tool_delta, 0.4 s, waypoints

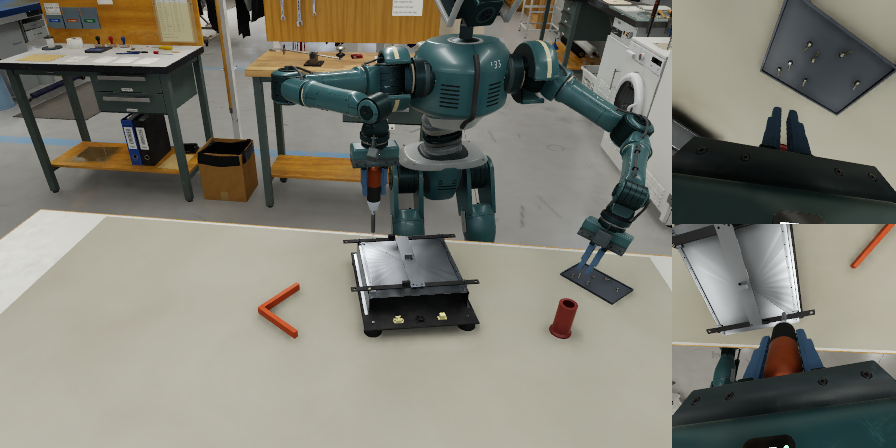R 85 568 1066, 1 100 1, -99 1 -11, 34. L 622 756 982, -31 94 -11, 73 16 -67, 10. Base. Camera 822, -1 53 85, 100 2 0

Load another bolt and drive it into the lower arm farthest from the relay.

R483534516500500500466 L526515519490512534501 B500500500
